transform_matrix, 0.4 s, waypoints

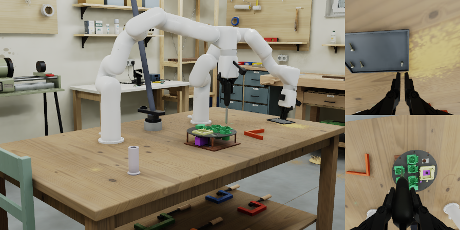R 476 45 270, 1 -1 -100, -10 -100 1, 31. L 422 659 55, -7 -20 -98, 95 -32 0, 8. Camera 1681 -1496 498, -70 69 -18, 70 72 0
right matrix: 0.995 -0.099 0.013 0.476 -0.098 -0.995 -0.012 0.045 0.014 0.010 -1.000 0.270; gripper: 0.031
left matrix: 0.313 0.947 -0.065 0.422 0.926 -0.320 -0.199 0.659 -0.209 0.002 -0.978 0.055; gripper: 0.008

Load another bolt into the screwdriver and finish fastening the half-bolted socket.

right matrix: 0.995 -0.099 0.014 0.480 -0.099 -0.995 -0.011 0.046 0.015 0.010 -1.000 0.260; gripper: 0.000
left matrix: 0.292 0.954 -0.074 0.423 0.923 -0.301 -0.241 0.662 -0.252 0.002 -0.968 0.045; gripper: 0.009
